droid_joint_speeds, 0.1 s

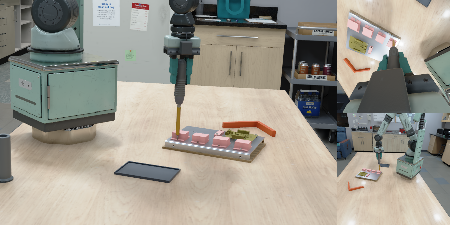R joints -44 25 -7 127 8 29 56, 293 201 207, -1 1 -100, -43 -90 0, 31. Camera 1439 -890 502, -71 66 -24, 67 74 4

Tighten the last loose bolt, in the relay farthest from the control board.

[0.03, -0.01, 0.01, 0.02, 0.00, -0.02, -0.02, 1.00]
